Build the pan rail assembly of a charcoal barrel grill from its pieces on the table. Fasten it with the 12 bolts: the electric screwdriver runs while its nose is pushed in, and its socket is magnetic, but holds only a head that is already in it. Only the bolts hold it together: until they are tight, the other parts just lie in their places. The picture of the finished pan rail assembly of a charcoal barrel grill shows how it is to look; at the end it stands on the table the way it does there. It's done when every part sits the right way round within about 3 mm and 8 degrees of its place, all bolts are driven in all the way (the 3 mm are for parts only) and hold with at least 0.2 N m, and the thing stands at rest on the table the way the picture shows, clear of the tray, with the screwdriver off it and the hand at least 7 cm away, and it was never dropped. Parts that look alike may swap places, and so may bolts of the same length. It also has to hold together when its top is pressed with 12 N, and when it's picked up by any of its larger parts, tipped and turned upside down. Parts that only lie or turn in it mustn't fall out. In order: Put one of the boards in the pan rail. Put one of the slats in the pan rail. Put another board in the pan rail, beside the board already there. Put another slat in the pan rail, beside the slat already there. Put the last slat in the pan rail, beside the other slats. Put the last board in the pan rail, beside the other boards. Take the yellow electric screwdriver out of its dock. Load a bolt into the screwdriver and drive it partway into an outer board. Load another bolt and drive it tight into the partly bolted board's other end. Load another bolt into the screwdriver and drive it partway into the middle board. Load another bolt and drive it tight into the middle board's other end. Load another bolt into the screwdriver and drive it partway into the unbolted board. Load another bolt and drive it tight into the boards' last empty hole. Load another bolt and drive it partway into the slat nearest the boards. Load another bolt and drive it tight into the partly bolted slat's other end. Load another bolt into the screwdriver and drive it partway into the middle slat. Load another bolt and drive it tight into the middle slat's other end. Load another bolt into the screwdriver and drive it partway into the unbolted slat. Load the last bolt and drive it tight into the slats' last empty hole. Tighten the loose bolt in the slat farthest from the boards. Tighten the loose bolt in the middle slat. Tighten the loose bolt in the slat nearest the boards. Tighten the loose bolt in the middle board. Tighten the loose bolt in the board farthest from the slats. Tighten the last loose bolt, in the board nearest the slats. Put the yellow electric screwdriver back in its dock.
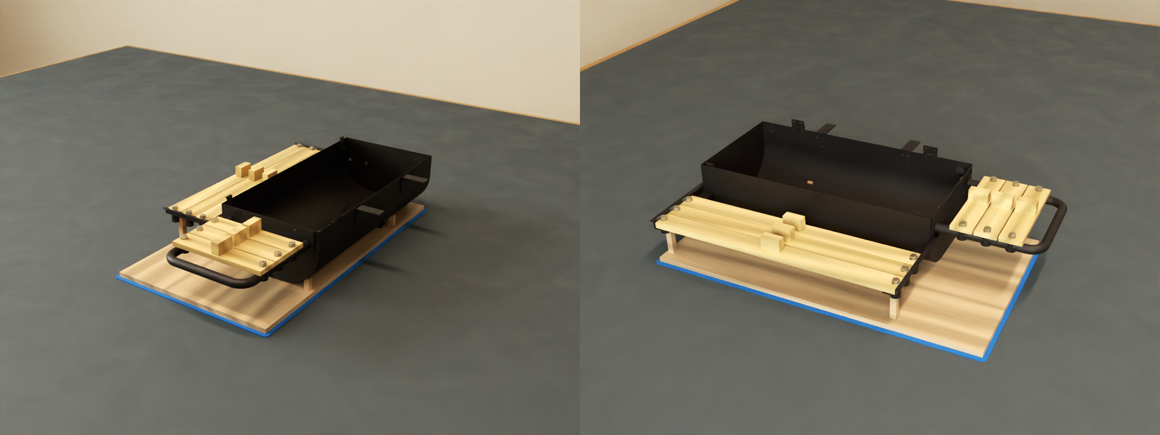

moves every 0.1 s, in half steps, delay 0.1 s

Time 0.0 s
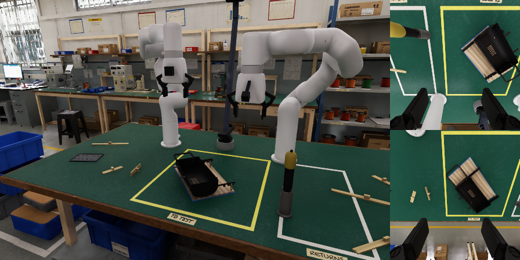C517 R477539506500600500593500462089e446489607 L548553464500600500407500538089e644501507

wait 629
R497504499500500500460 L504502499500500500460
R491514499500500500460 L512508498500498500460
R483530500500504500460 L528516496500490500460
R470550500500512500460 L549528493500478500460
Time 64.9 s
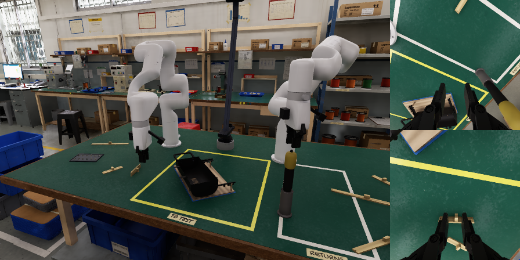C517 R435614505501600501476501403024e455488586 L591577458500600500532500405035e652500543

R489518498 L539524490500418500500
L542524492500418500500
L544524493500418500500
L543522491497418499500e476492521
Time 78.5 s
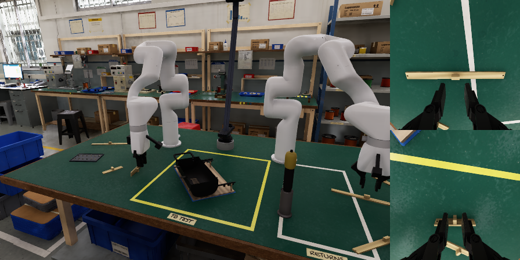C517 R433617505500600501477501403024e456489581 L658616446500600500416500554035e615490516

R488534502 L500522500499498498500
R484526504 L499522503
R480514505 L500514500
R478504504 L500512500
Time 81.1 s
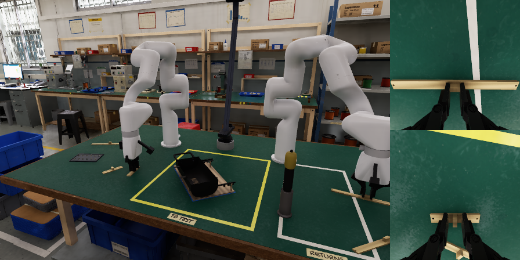C517 R423623508500600500476500403024e453491576 L658624446500600500416500554017e613492508

hold
hold
hold
hold
hold
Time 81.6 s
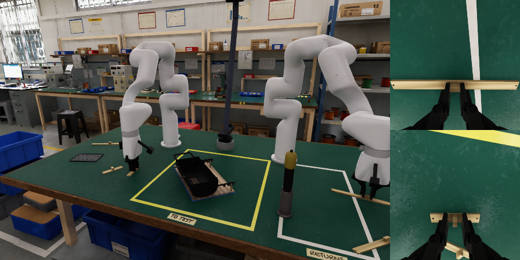C517 R423623508500600500476500403024e453491576 L658624446500600500416500554017e613493508

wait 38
R498500501
R492502503500498500500
R484506504
R484506504
R490504501497500499476
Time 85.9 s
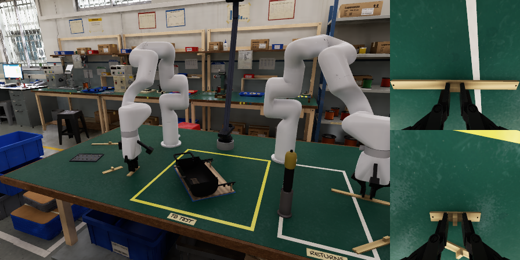C517 R421623508500600500477500403024e453491575 L658624446500600500416500554017e613492508

hold
R499502503500500500500
hold
hold
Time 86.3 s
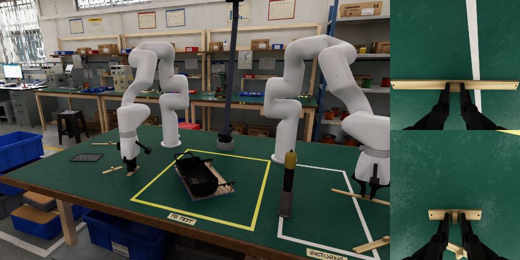C517 R421624508501600500477500403010e452491575 L658624446500600500416500554017e613492508

hold
hold
hold
hold
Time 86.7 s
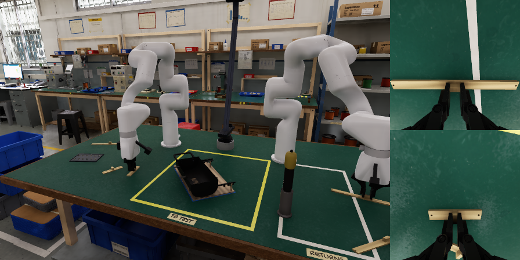C517 R420624508501600500477500403007e452491575 L658624446500600500416500554017e613492508

hold
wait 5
Re492500503
hold
hold
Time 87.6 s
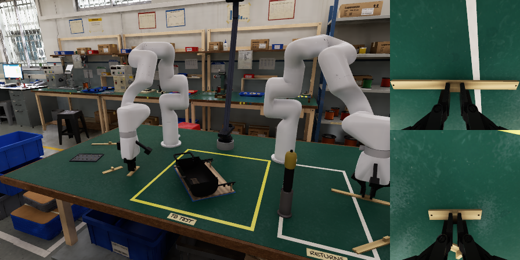C517 R420624508500600500477500403007e451491576 L658624446500600500416500554017e613492508

hold
hold
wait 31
L500492500
L498482501
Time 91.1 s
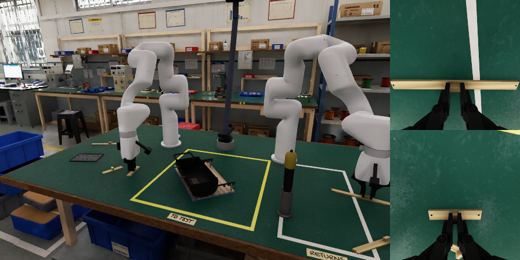C517 R420624508501600500477500403007e451491576 L658623446500600501416500554017e613492508

L490468501
L477462508
L452466513500502500500
L422480526503506501500
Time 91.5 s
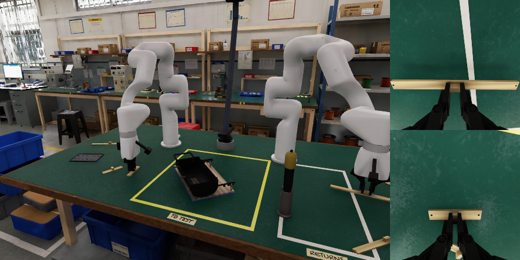C517 R420624508501600500477500403007e451491576 L655617447501600500416500554017e615489519

L398490530503510501500
L392488530501512502500
L390490531501514502500
L390492531501518502500
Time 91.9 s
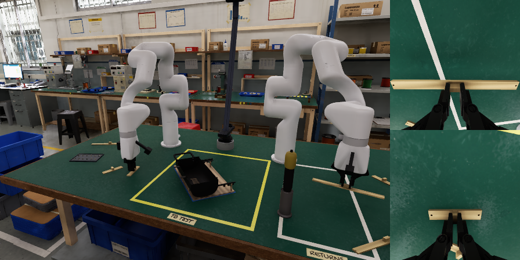C517 R420624508501600500477500403007e451491576 L632614454500600501420500560017e620488534

L391494528501518502500
L389492527501518502500
L389492529503518503500
L388490532503520503500
